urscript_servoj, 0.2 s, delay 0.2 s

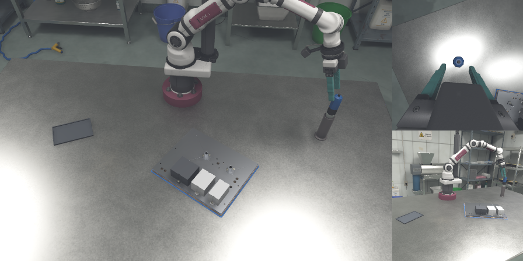R joints -74 39 68 -21 63 -6, 172 547 223, 15 31 -94, 90 -43 0, 58. Camera 1034 167 965, -65 -7 -76, -10 99 0
servoj([-1.2903, 0.6852, 1.1804, -0.3663, 1.0916, -0.0978])
rq_move(70)

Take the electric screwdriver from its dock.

servoj([-1.2879, 0.6913, 1.1846, -0.3557, 1.0720, -0.0943])
